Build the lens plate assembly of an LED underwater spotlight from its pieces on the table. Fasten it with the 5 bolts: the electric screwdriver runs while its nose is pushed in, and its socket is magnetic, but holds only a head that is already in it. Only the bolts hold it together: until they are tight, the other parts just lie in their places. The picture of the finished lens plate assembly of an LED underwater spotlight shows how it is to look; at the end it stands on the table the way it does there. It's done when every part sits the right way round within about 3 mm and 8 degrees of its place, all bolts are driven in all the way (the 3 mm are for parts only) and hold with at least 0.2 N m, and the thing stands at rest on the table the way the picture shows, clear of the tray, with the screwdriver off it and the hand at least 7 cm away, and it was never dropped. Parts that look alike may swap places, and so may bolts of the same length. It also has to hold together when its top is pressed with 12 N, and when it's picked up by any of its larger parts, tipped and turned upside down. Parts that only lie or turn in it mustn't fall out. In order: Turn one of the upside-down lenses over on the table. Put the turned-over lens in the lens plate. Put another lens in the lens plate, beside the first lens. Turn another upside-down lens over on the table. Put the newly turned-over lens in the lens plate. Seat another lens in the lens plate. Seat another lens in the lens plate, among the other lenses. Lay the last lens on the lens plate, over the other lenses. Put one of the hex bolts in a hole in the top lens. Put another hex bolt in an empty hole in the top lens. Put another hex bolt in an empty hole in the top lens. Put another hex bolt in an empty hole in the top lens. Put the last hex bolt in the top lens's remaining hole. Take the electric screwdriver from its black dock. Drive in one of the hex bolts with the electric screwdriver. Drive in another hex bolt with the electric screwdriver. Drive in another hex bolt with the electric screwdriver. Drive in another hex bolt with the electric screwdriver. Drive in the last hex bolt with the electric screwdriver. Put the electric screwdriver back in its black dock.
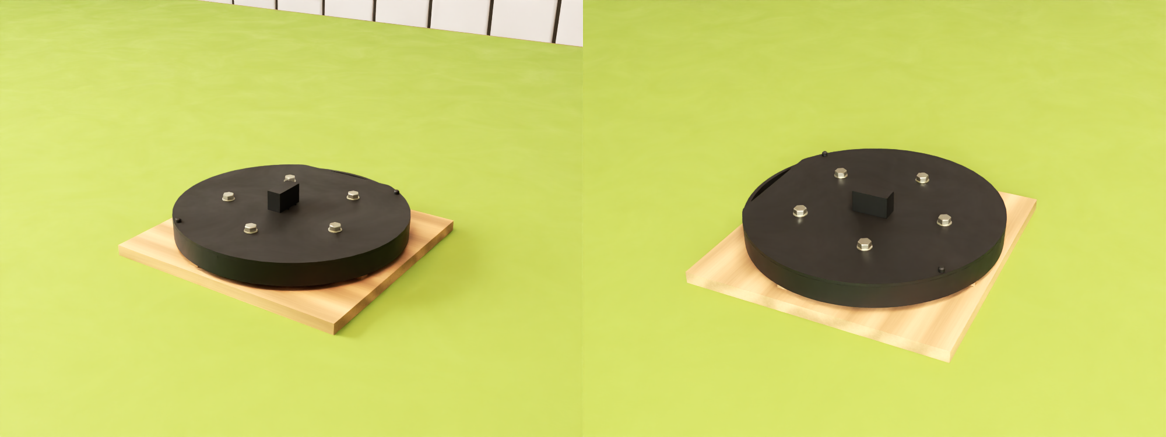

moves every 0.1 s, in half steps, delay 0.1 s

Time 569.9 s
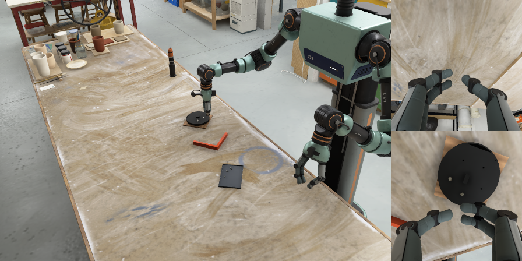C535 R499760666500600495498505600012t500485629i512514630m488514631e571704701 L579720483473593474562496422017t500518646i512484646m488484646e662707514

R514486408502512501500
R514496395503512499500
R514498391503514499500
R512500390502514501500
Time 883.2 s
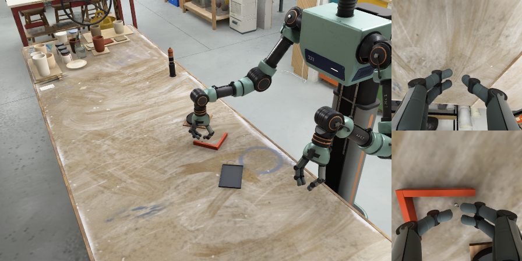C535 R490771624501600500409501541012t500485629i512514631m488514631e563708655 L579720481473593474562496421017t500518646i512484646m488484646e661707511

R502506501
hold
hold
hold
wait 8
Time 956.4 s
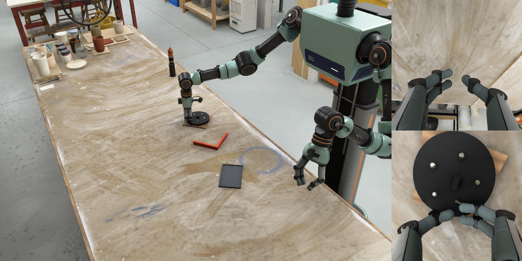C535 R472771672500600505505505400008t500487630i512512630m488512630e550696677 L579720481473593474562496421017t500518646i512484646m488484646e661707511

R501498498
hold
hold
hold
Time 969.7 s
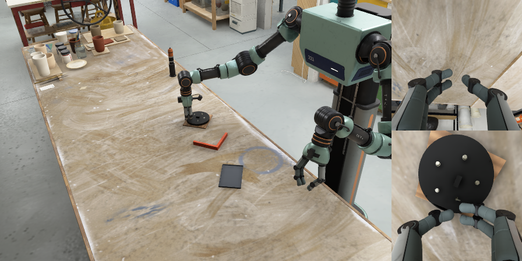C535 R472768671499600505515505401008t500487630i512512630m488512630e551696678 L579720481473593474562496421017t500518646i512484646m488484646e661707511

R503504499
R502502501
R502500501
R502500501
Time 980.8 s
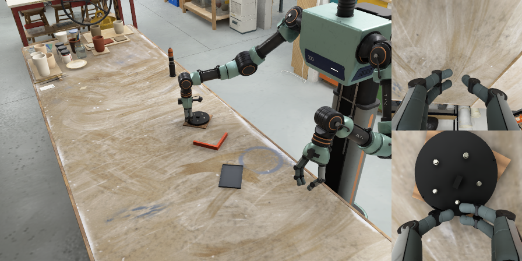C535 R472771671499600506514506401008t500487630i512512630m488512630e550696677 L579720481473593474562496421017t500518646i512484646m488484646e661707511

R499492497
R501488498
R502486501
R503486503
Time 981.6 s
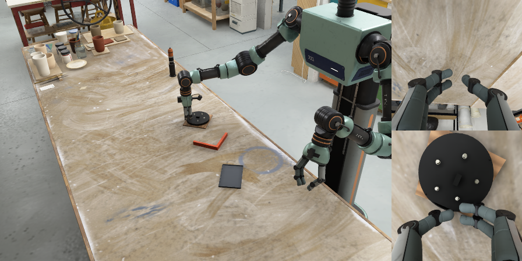C535 R471768671499600506514506401008t500487630i512512630m488512630e550696677 L579720481473593474562496421017t500518646i512484646m488484646e661707511

R503496499
hold
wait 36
R504498501500506500500t500498500i500502500m500502500
R506496502500514500500
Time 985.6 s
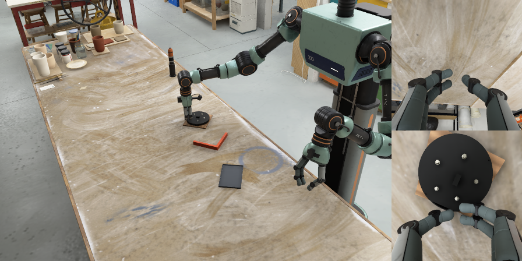C535 R471767671499600506514506401008t500487630i512512630m488512630e550696677 L579720481473593474562496421017t500518646i512484646m488484646e661707511

R508494501497530501500
R513494500496550501500
R515496499496564501500
R517498499496568501500
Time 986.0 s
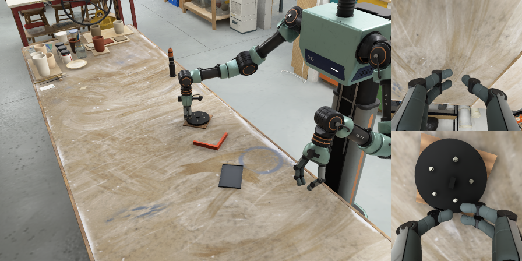C535 R473767671500600504493504400012t500485630i512514630m488514630e551697679 L579720481473593474562496421017t500518646i512484646m488484646e661707511

R517498499495566503500
R516500503497562503500
R512504502497548501500
R508508501498528499500
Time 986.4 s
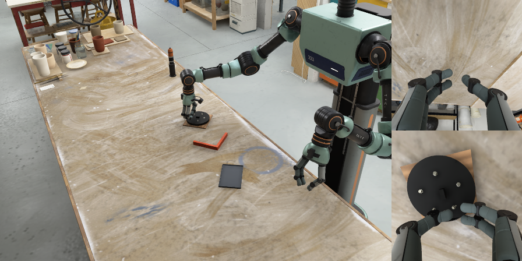C535 R476767671500600502449501414012t500485630i512514630m488514630e554699682 L579720481473593474562496421017t500518646i512484646m488484646e661707511

R505510497498512499500
R503512497
R499508497
R497500497
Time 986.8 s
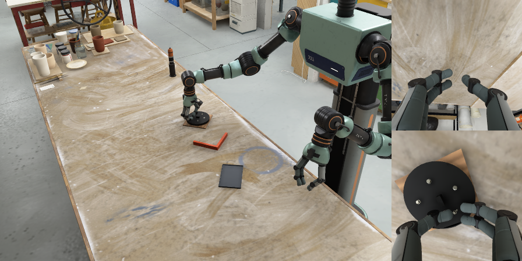C535 R477770670501600500438501422012t500485630i512514630m488514630e555699682 L579720481473593474562496421017t500518646i512484646m488484646e661707511

R497492495
R501482498
R496478505
R492484518
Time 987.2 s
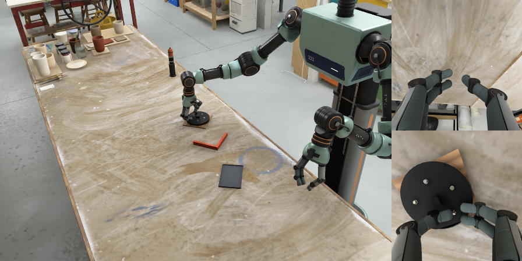C535 R476769669500600500438500422012t500485630i512514630m488514630e554699681 L579720481473593474562496421017t500518646i512484646m488484646e661707511

R488490523
R487496521
R491496514
hold
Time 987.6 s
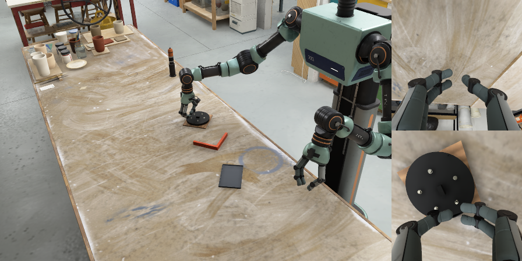C535 R474767673501600500438501422012t500485630i512514630m488514630e552696682 L579720481473593474562496421017t500518646i512484646m488484646e661707511

R501498503
hold
hold
hold
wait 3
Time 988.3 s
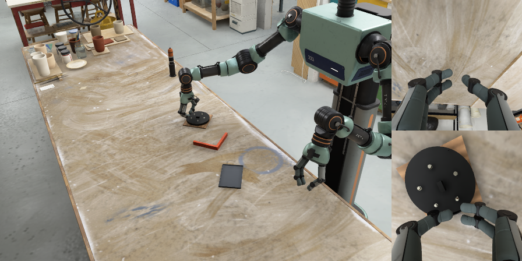C535 R473767674500600500438501422012t500485630i512514630m488514630e551696682 L579720481473593474562496421017t500518646i512484646m488484646e661707511

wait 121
R502496501
R502488501
R504476501
R504458501
R504442501
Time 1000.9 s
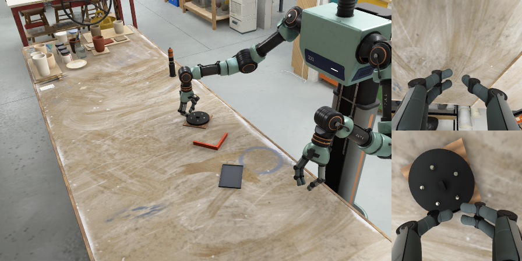C535 R473764674500600500438501422012t500485630i512514630m488514630e551696683 L579720481473593474562496421017t500518646i512484646m488484646e661707511

R502440501
R502452501
R501470498500500500500
hold
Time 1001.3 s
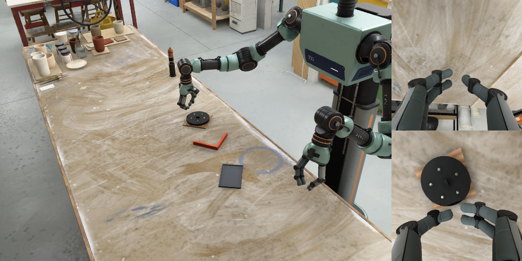C535 R473753674500600500438500422012t500485630i512514630m488514630e552695686 L579720481473593474562496421017t500518646i512484646m488484646e661707511

hold
hold
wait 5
R502494501 L502494501
R502486501e499488497 L502486501e497490501
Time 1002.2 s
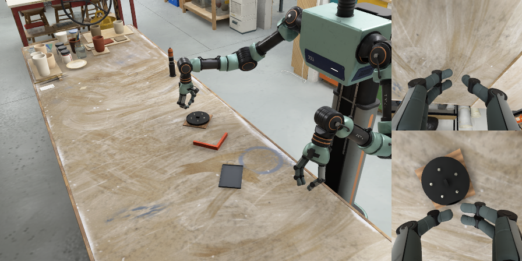C535 R473753674500600500438500422012t500485630i512514630m488514630e552695686 L579720481473593474562496421017t500518646i512484646m488484646e661707511

R502474501e499474497 L502474501e497476501
R504462501e499462497 L503462499e499462502
R504452501e499452497 L504452499e499454502
R502442501e499442497 L504444501e497444503
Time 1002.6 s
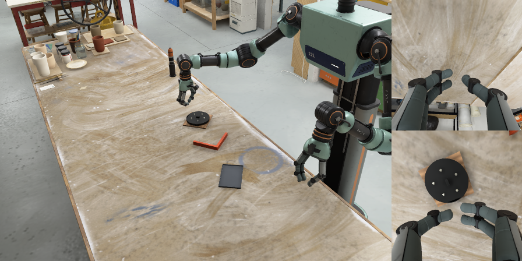C535 R473747674500600500438500422012t500485630i512514630m488514630e552690686 L579714481473593474562496421017t500518646i512484646m488484646e661702511

R502436501e499434496 L502436501e497438503
R502428501e499426496 L502430501e498428506
R503426499e500416494 L502426501e499420508
R504424499e503408492 L502424501e502412513
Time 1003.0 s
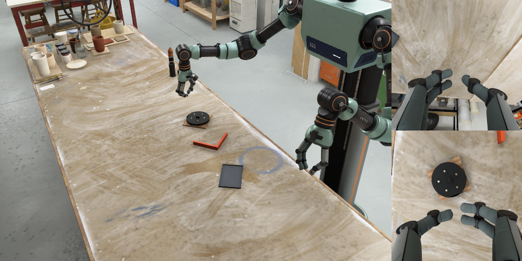C535 R473733674501600501438501422012t500485630i512514630m488514630e551679687 L579700481473593474562497421017t500518646i512484646m488484646e661691510

R504424499e503400491 L503426499e504406520
R504428499e506394489 L502428501e506402525
R504432499e507390485 L502432501e509400530
R504440501e509390486 L500440500e510402535
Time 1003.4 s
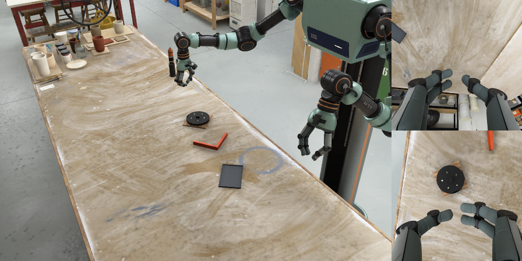C535 R473718674501600500438501422012t500485630i512514630m488514630e550668688 L579685481472593475562497421017t500518646i512484646m488484646e660679507

R504450501e509396484 L500450500e512408540
R506462500e511404485 L500460500e512418542
R506474500e511418485 L500472500e512430540
R504486499e509432484 L502484501e513444538
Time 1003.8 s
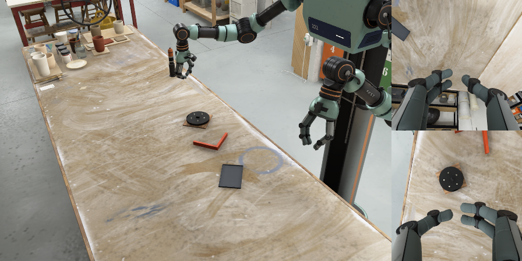C535 R473709674501600500438501422012t500485630i512514630m488514630e550658688 L579676481472593475562497421017t500518646i512484646m488484646e659669507

R504494499e509450486 Le510460533
Re506466489 Le506474525
hold
hold
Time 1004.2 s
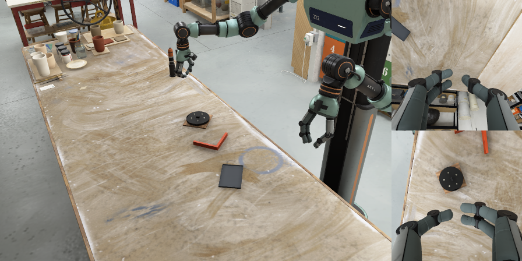C535 R473708674500600500438500422012t500485630i512514630m488514630e552650686 L579675481473593474562496421017t500518646i512484646m488484646e661662511

hold
hold
hold
hold
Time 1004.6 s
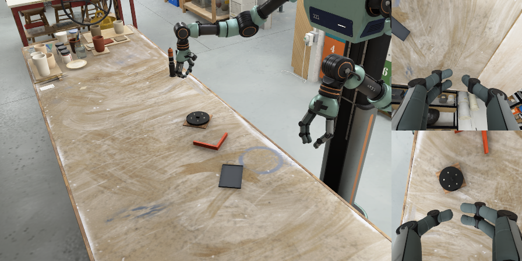C535 R473708674500600500438500422012t500485630i512514630m488514630e552650686 L579675481473593474562496421017t500518646i512484646m488484646e661662511

hold
Rt500493507i500507507m500507507
Rt500476516i500525516m500525516 L502498501
Rt500456517i500541517m500541517
Rt500451509i500547509m500547509
Rt500466502m500533502
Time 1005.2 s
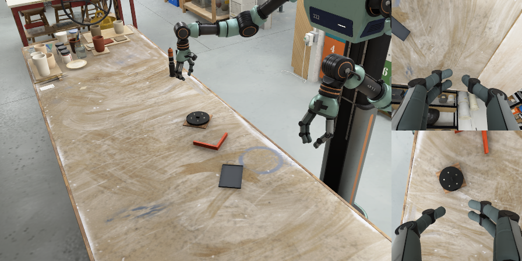C535 R473708674500600501438500422056t500463645i512536646m488536646e552650686 L579675481473593474562496421017t500518646i512484646m488484646e661662511

Rt500481497i500518498m500518498
Rt500492498i500510498m500511498
hold
Rm500504499
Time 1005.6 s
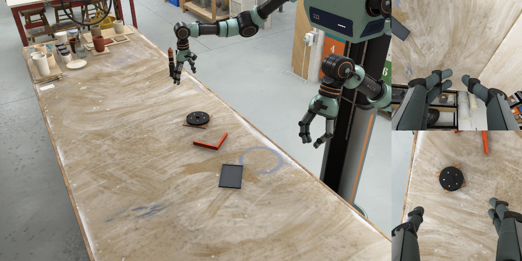C535 R473708674500600500438500422126t500427646i512570647m488570647e552650686 L579675481473593474562496421017t500518646i512484646m488484646e661662511

hold
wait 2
Rt500502500i500497500m500497500
R506498506t500511500i500489500m500489500
R512500515t500511500i500488500m500488500
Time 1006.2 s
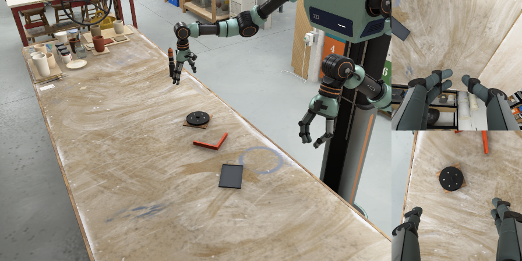C535 R473708674500600500438500422126t500426646i512573647m488573647e552650686 L579675481473593474562496421017t500518646i512484646m488484646e661662511

R522504528t500510500i500489500m500489500
R532508542t500507500i500489500m500489500 L504498501
R544512557t500506500i500489500m500489500
R552516566t500506499i500489500m500489500
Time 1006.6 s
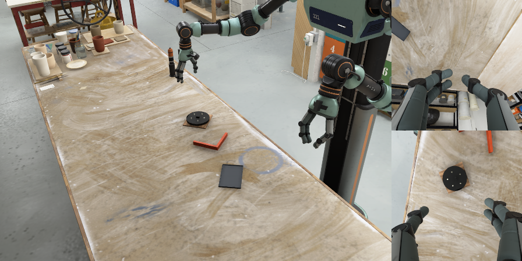C535 R476709679500600501438501422102t500439646i512558647m488558647e555650692 L578675481473593474562496421017t500518646i512484646m488484646e661662511

R557518571t500506499i500489500m500489500
R555516571t500507500i500489500m500488500
R550514565t500508500i500489500m500489500
R542510552t500509500i500495500m500495500
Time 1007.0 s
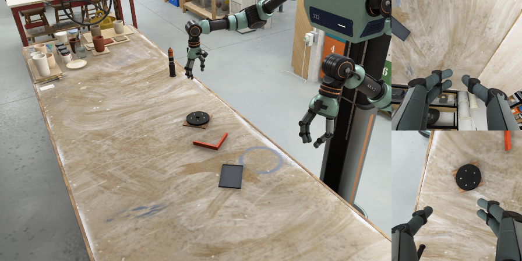C535 R487713694500600501438501422081t500446646i512545647m488545647e565647709 L579675481473593474562496421017t500518646i512484646m488484646e661662511

R532506536t500509500i500496500m500496500
R523502520t500509500
R513502511t500499500
R507500504t500507499i500491499m500491499
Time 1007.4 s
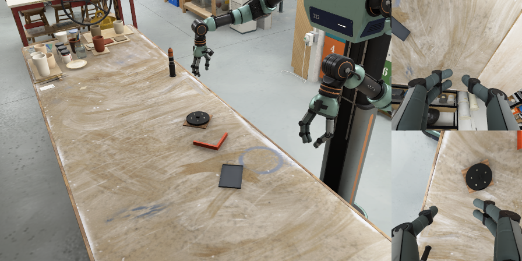C535 R494715702500600500438500422064t500457646i512538647m488538647e570642718 L579675481473593474562496421017t500518646i512484646m488484646e661662511

Rt500517497i500484497m500485497
Rt500523495i500482496m500482496
Rt500499501i500506501m500506501
hold
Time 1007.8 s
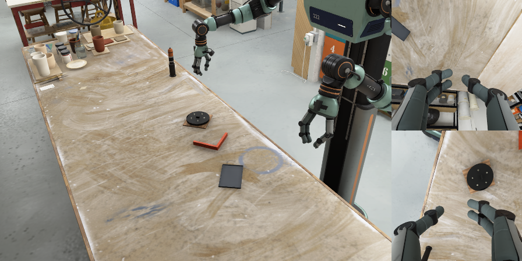C535 R494715702500600500438500422036t500472643i512525645m488525644e571641719 L579675481473593474562496421017t500518646i512484646m488484646e661662511

Ri500513502
hold
Rt500498500
B500498500
